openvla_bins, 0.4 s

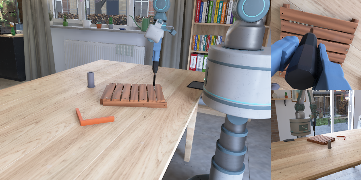R 99 -154 1102, -8 94 32, -11 31 -94, 29. Base. Camera 405, 3 -95 -32

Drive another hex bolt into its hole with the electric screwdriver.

129 130 129 128 125 127 0 128 128 128
